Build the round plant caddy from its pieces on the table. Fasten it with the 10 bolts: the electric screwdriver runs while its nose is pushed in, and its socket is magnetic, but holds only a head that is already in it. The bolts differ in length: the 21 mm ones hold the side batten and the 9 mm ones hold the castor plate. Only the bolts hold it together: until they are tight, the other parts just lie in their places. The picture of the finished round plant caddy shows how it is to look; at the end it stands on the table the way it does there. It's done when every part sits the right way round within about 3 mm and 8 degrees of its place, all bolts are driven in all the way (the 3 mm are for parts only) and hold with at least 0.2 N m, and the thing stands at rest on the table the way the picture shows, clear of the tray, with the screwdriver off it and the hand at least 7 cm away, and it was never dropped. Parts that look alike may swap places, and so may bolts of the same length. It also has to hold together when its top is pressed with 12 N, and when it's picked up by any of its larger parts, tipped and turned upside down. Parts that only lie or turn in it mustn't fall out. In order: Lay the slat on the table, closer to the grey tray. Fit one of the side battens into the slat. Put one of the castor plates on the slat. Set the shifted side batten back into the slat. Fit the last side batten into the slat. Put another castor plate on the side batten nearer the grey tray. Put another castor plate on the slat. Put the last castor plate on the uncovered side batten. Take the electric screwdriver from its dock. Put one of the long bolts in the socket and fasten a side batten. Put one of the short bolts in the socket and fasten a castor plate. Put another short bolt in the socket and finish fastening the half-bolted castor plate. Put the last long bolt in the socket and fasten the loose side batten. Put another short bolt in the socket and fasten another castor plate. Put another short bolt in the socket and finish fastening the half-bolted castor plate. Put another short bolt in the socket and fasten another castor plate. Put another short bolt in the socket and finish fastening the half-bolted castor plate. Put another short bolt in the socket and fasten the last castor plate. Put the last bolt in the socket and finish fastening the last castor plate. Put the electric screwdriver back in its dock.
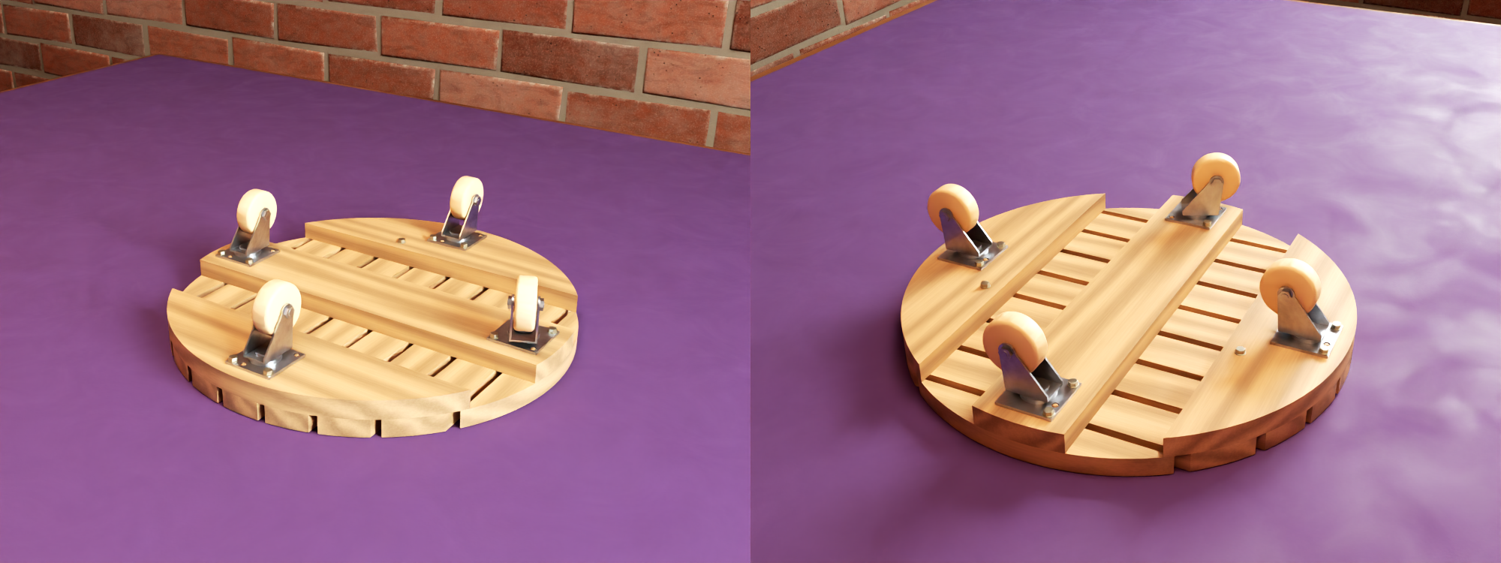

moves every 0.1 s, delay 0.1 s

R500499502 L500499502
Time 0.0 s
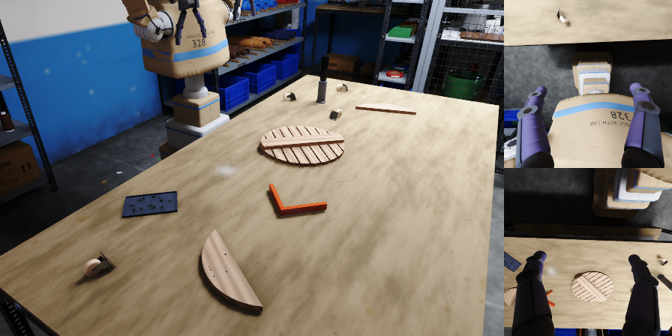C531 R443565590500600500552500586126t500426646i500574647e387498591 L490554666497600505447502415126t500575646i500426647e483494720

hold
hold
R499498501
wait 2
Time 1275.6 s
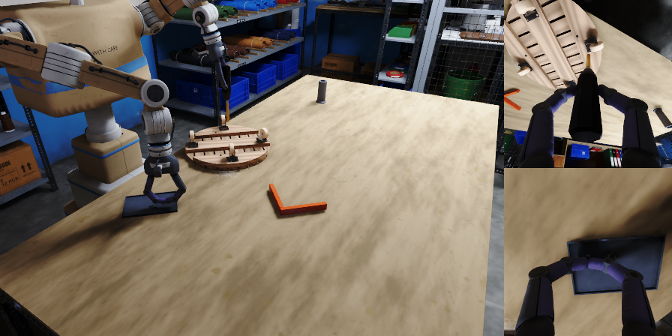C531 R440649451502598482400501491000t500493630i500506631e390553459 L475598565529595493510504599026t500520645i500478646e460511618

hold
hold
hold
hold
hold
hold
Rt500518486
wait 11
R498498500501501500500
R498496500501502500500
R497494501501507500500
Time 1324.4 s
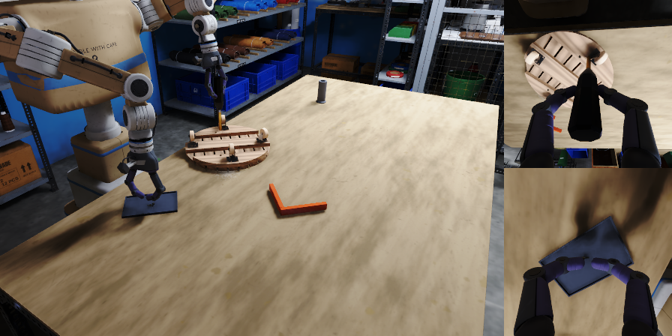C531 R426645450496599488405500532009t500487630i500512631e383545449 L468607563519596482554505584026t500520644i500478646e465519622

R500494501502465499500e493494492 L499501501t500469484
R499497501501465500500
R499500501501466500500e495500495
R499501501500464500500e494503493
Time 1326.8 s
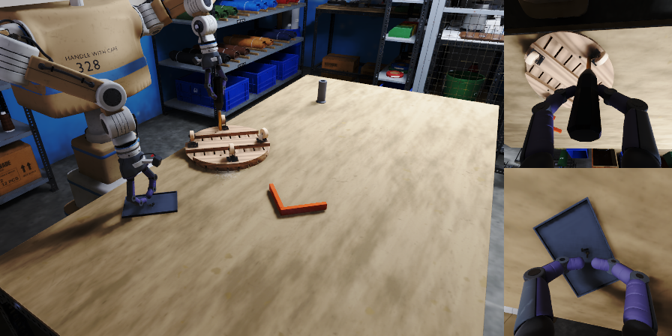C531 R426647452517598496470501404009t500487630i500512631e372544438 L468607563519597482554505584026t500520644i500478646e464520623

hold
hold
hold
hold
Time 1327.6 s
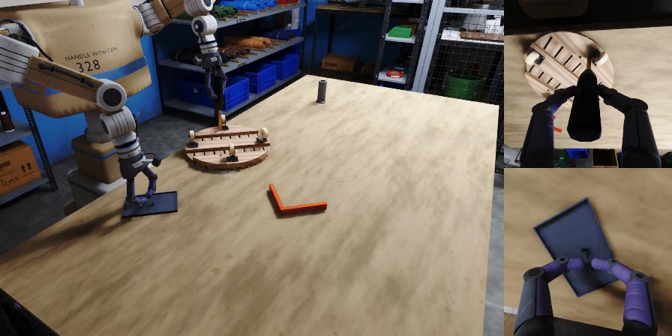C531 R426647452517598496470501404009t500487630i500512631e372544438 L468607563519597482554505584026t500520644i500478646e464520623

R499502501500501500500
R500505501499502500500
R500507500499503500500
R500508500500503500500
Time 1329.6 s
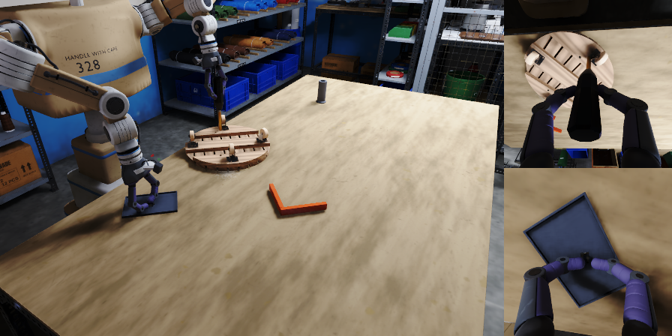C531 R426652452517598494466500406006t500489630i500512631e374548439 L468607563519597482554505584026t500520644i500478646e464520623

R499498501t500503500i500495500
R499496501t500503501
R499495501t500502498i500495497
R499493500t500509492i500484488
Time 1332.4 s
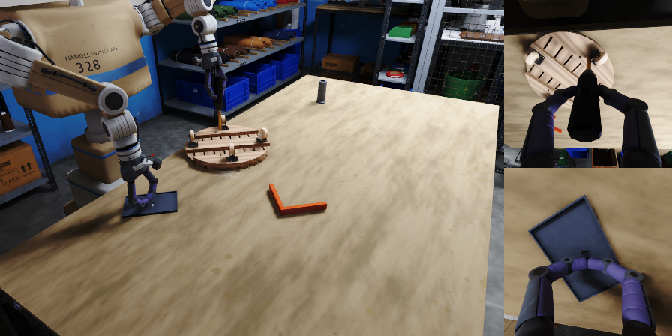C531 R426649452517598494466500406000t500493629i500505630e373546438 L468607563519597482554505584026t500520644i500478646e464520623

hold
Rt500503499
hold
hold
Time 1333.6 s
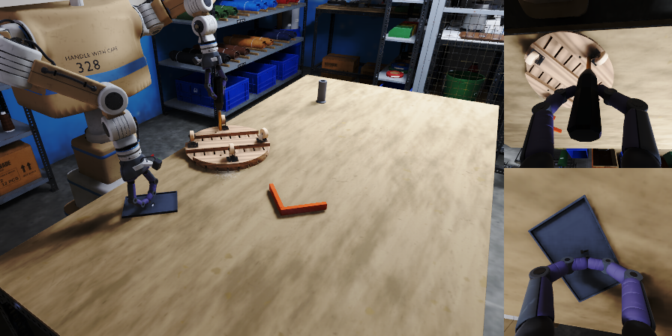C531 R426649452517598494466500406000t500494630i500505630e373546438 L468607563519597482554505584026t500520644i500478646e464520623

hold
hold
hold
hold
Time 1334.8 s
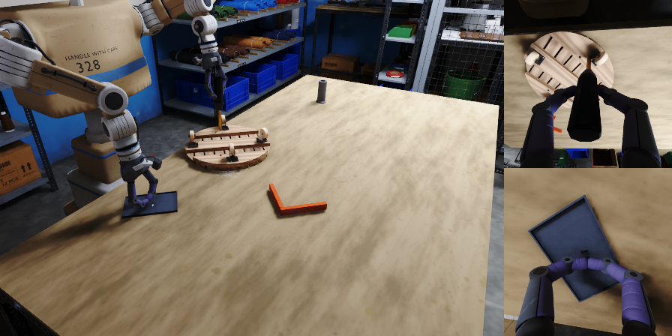C531 R426649452517598494466500406000t500494630i500505630e373546438 L468607563519597482554505584026t500520644i500478646e464520623

L499500501
L499497502
L499496502
Li500546471
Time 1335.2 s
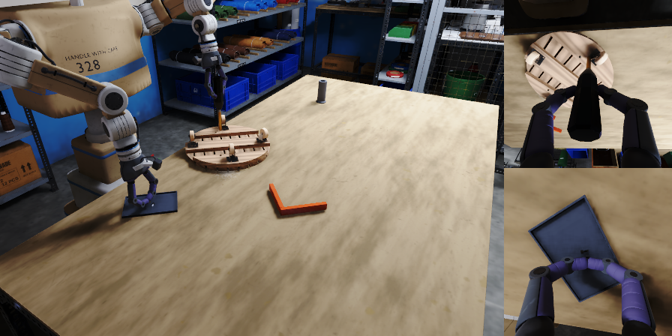C531 R426649452517598494466500406000t500494630i500505630e373546438 L468606564519597482554505584026t500520644i500478646e464519623

hold
hold
hold
hold
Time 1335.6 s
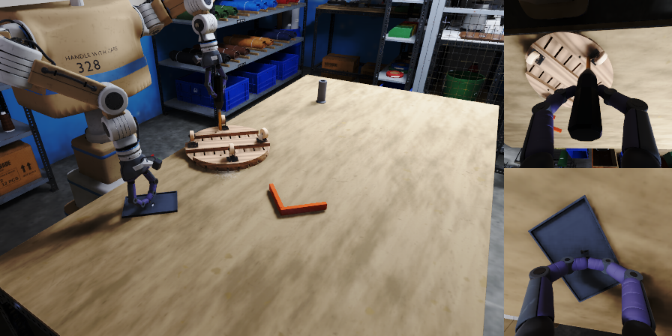C531 R426649452517598494466500406000t500494630i500505630e373546438 L468606564519597482554505584026t500520644i500478646e464519623

hold
hold
Lt500473488i500541478
Lt500479492i500534484
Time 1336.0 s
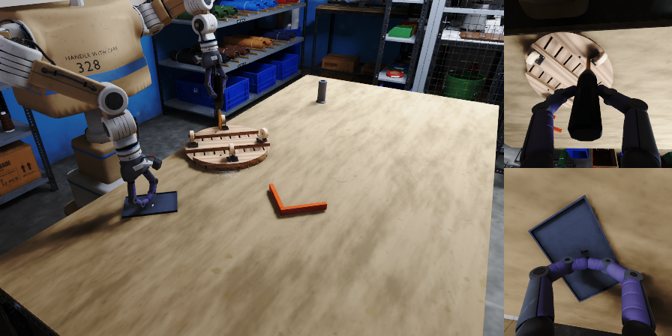C531 R426649452517598494466500406000t500494630i500505630e373546438 L468606564519597482554505584026t500520644i500478646e464519623

Lt500485495i500525490
Lt500491497i500517494
Lt500493498i500513496
Lt500494498i500510497
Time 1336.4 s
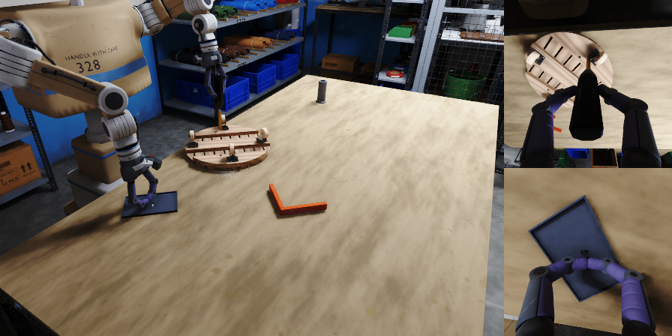C531 R426649452517598494466500406000t500494630i500505630e373546438 L468606564519597482554505584027t500522645i500478646e464519623

Lt500495499i500508498
Lt500496499i500506498
Li500506499
Lt500497499i500505499
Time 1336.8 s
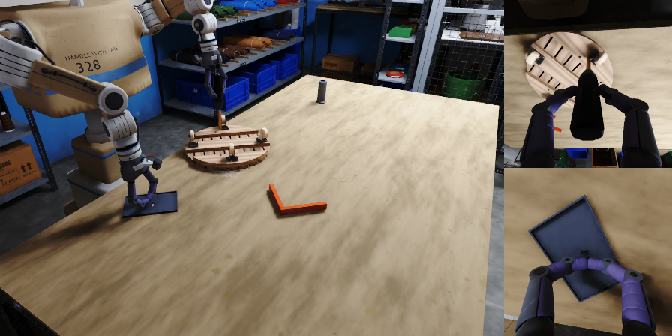C531 R426649452517598494466500406000t500494630i500505630e373546438 L468606564519597482554505584029t500523646i500478646e464519623

Li500505499
L498500500499500499500t500497500i500505499
L498501500498500497500i500504499
L498502501498500496500t500497500
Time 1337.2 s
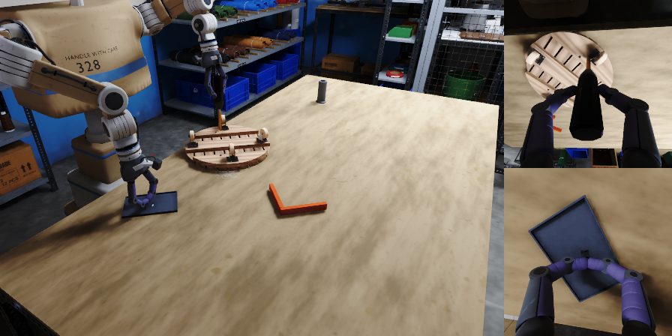C531 R426649452517598494466500406000t500494630i500505630e373546438 L468606564519596482554505584029t500523646i500477646e464519624

L498502501498500497500
L498503501498500497500
L499503501498500497500
Lt500498499
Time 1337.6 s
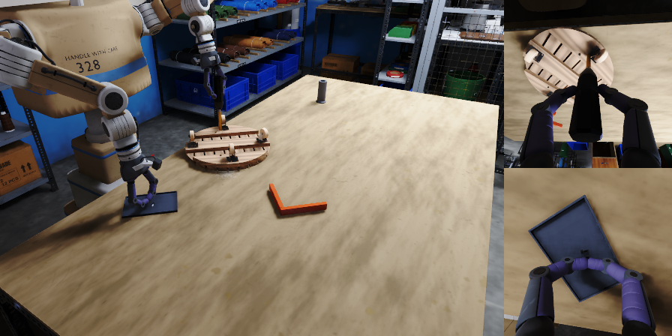C531 R426649452517598494466500406000t500494630i500505630e373546438 L468606564524595479554505584029t500523646i500477646e464520624

hold
hold
L498500500
hold
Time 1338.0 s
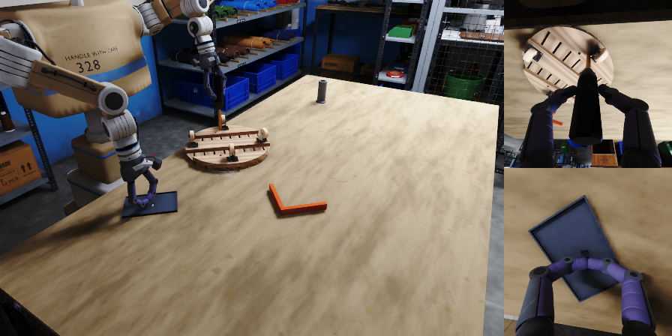C531 R426649452517598494466500406000t500494630i500505630e373546438 L468607564526594478554505584030t500523646i500477646e464520624

Li500504500
Lt500496499i500505499
Lt500487496i500518494
Lt500476490i500534484
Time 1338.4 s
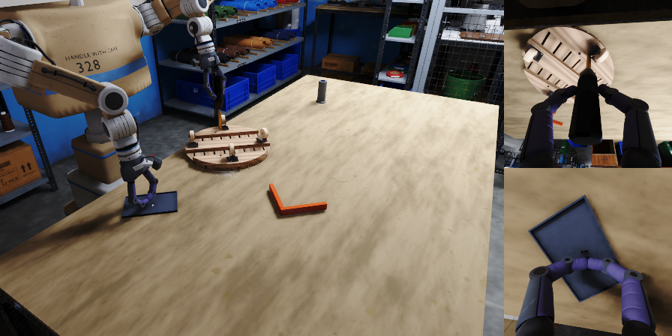C531 R426649452517598494466500406000t500494630i500505630e373546438 L468607564526594478554505584030t500523646i500477646e464520624

Lt500467483i500546472
Li500546472
Lt500468483
hold
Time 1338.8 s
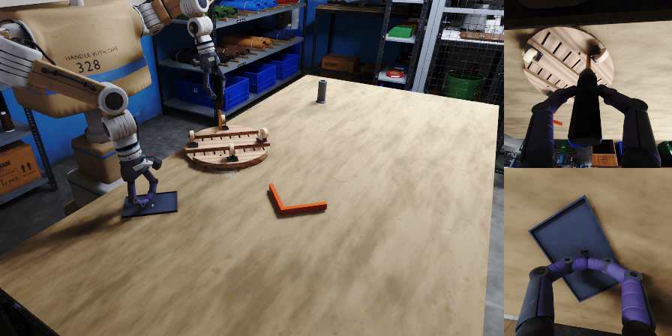C531 R426649452517598494466500406000t500494630i500505630e373546438 L468607564526594478554505584026t500521645i500478645e464520624

hold
hold
hold
hold
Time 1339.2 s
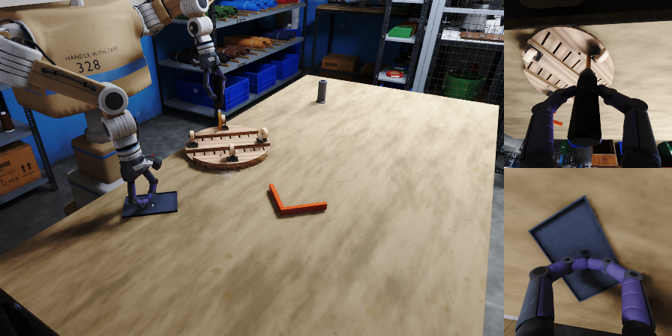C531 R426649452517598494466500406000t500494630i500505630e373546438 L468607564526594478554505584026t500520645i500478645e464520624

Rt500503498 L499498500
L499497500
L499495500
L499493500
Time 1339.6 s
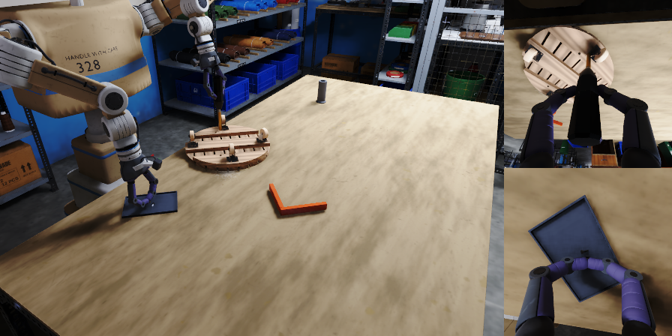C531 R426649452517598494466500406000t500494630i500505630e373546438 L468607564525594478554505584026t500520645i500478645e464520624

L499492500
L498492500
L498493500
L499491500
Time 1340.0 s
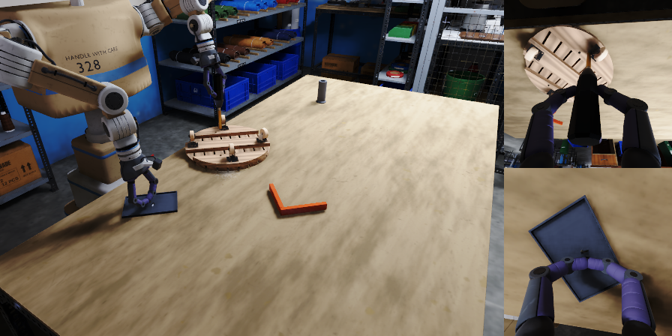C531 R426649452517598494466500406000t500494630i500505630e373546438 L468605564525594478554505584026t500520645i500478645e464519625

L499488501
L498486501
L498485501
L499484500
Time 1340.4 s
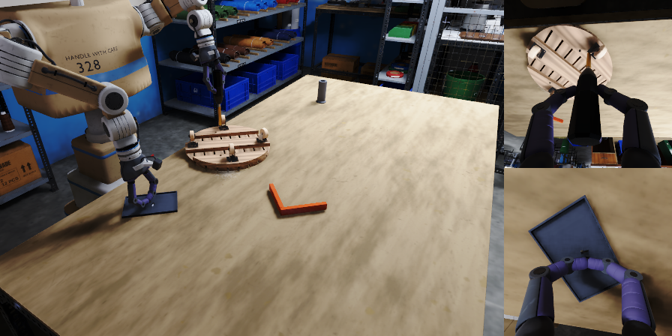C531 R426649452517598494466500406000t500494630i500505630e373546438 L468601564525594478554505584026t500520645i500478645e462517626

L499488500
hold
L499497500
hold
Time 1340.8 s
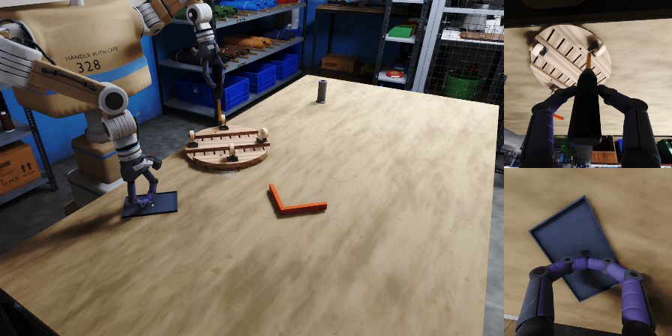C531 R426649452517598494466500406000t500494630i500505630e373546438 L468597564525594478554505584026t500520645i500478645e461515627

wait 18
R499498500500501500500
R499497501500502500500
R499496501500504500500
R499495501501509501500
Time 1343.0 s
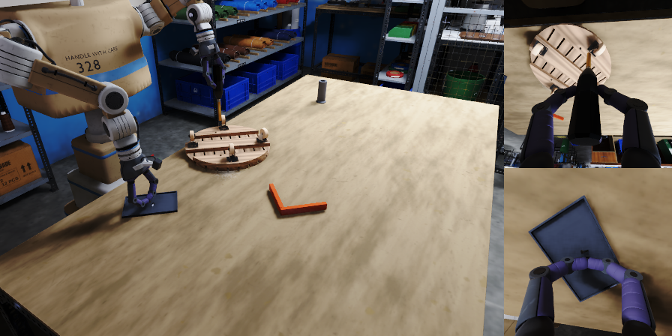C531 R426649452517598494465500406000t500494630i500505630e373546438 L468597564525594478554505584026t500520645i500478645e461515627

R499494500501514502500
R500494501501521502500
R500494502501528503500 L499498500
R500494502501532503500
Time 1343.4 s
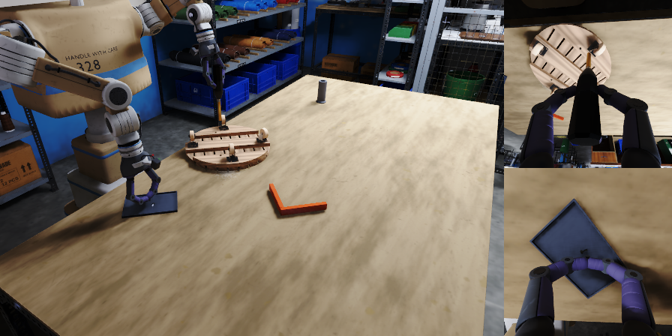C531 R426647452514599492446501416000t500494630i500505630e375546440 L468597564525594478554505584026t500520645i500478645e461515627

R500495501501534502500 L498498500
R500496501502536502500
R499496502502537502500 L498497500
R499496502502536502500 L499497500
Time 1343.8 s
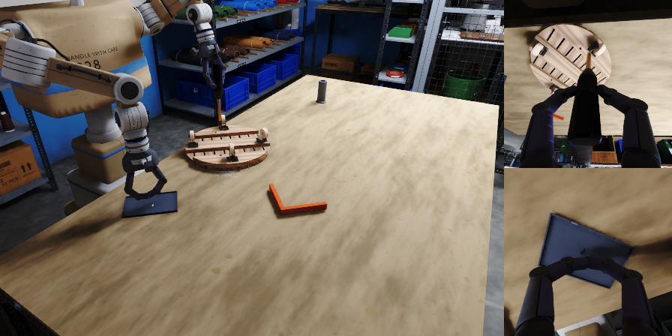C531 R427645453505599490411500455000t500494630i500505630e379548444 L468597564525594478554505584026t500520645i500478645e461515627

R500496501502537501500e509502510
R500497501501537501500
R500497501501536501500e508499510
R499497501501536500500 Le498500499
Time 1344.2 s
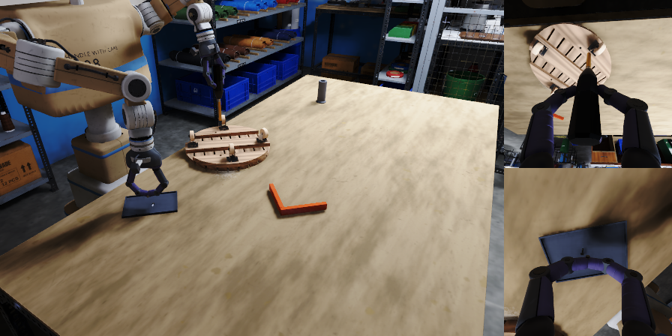C531 R428644453497600492400498509000t500494630i500505630e382549447 L468597564526594478554505584026t500520645i500478645e461515627

R499496501500536500500e506498507
R499496501500536501500
R499498501500537501500e507502509
R499498501500536501500 L499497500e501500499
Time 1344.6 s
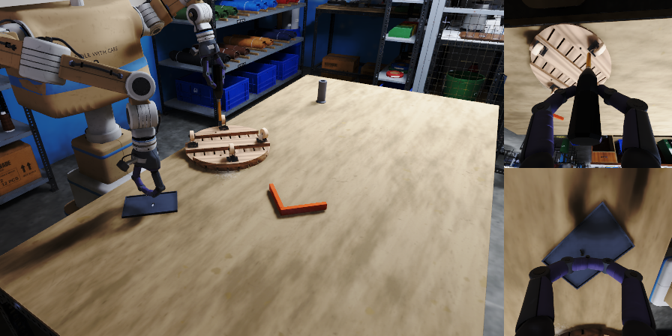C531 R428643453493600495420497560000t500494630i500505630e384549450 L468597564525594478554505584026t500520645i500478645e461514627

R499498501500536502500e506501508
R498498501500536503500
R499495501499536503500e507501510 L499495500
R499498501500536503500
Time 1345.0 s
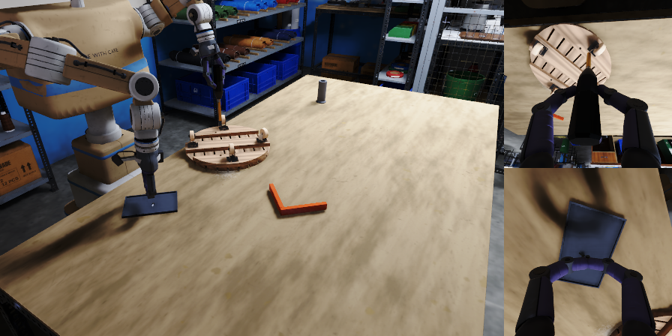C531 R428643453489599500464496593000t500494630i500505630e386549452 L468597564525594478554505584026t500520645i500478645e461515627

R499499500501536504500e507505510 L498498499
R498499501502537505500 L497497496499499500500e501500497
R498498501502537505500 L496496493498499501500
R498498501503536504500e503507506 L495495485496498504500
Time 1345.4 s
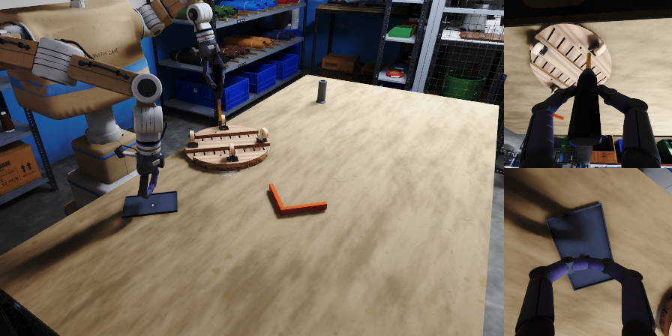C531 R428643453485598509518494598000t500494630i500505630e388550455 L468596563525594477554506584026t500520645i500478645e461515627

R497500500504535504500e500506500 L494496477493497507500
R497499500505535505500e498506497 L492495467490496509500
R496500501506535505500 L491495459488494511500
R496499500507535504500e489505485 L491497454486493513500
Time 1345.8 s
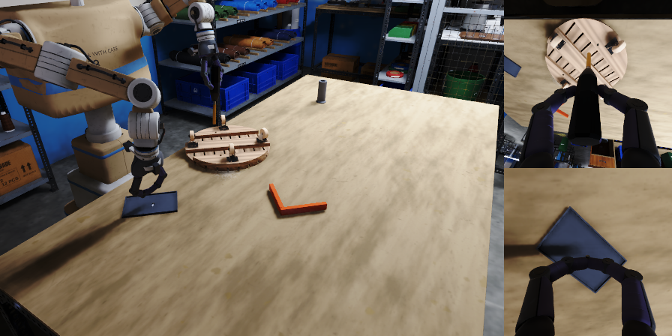C531 R427643454486596523568493573000t500494630i500505630e388553455 L466595553518593469549519585026t500520645i500478645e462516624

R496499500509536503500 L490500451485493514500
R496500501510535502500i500495497e476507472 L489504452485494514500
R496501501510535501500 L486508451484493514500
R496499501511534500500 L485510451484493513500e510528481
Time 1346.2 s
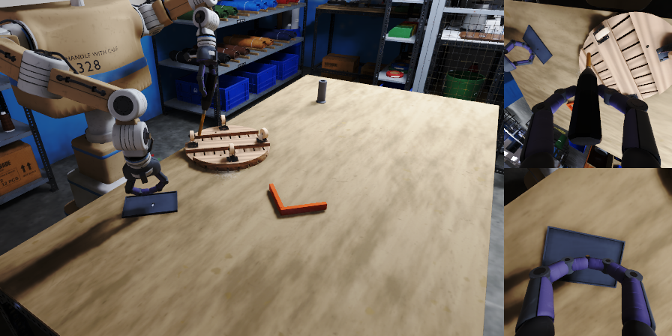C531 R427643454497592539596491527000t500494630i500505630e380555445 L462597532503587451534545583026t500520645i500478645e467524617

R496499501511532499500 L485512452485493513500
R497499501509527498500 L484514454486494513500i500545473
R498500501508522497500 L484517456486494512500
R499499501506515498500 L485517460487494510500e502535479
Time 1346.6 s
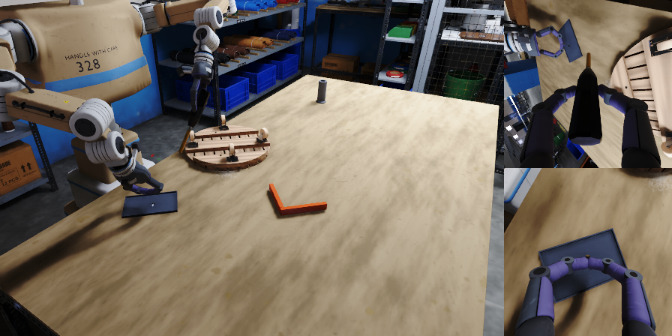C531 R427643455519586548597491479000t500494630i500505630e363563432 L455603509492575434514566573026t500521645i500478645e470537608

R498499501503509499500 L485518465489495508500
R498498502502505499500 L486517471492497507500
R499498502 L487514475494498505500
L490510482
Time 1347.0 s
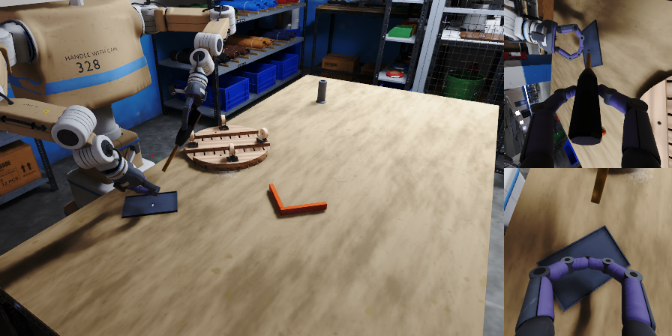C531 R427643455529582549592490462000t500494630i500505630e355567429 L449611493488563423500578563026t500521645i500478645e470551599

L493507488498499500500
L495504492
L496502496
hold
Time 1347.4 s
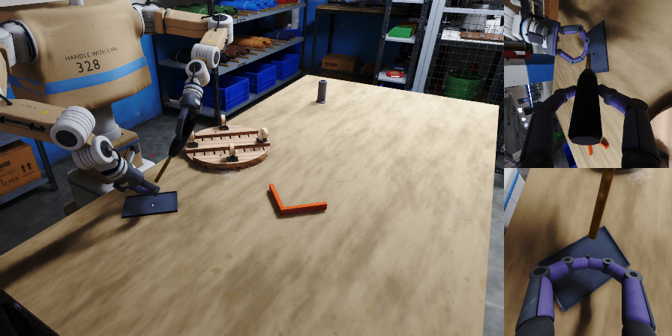C531 R427643455529582550592490462000t500494630i500505630e355567429 L446615486488560421497579561026t500521645i500478645e469556593

hold
hold
L500498501
hold
hold
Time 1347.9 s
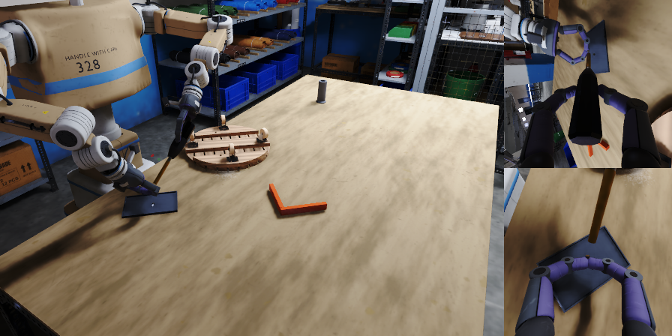C531 R427643455529582550592491462000t500494630i500505630e355567429 L446616485488560421497580561026t500521645i500478645e468557592

hold
hold
Lt500468483
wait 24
L498498500
L496500497
L495501495
L496501495
